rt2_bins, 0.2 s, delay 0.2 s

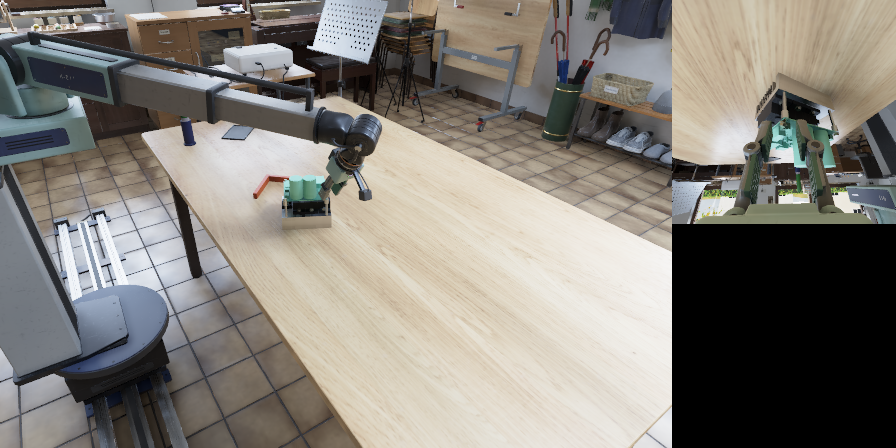R 644 -550 879, -7 53 -85, -99 -12 1, 30. Base. Camera 142 -1405 1428, 43 71 -55, 86 -52 1

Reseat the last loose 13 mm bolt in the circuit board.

0 128 128 125 128 128 128 209 128 128 128
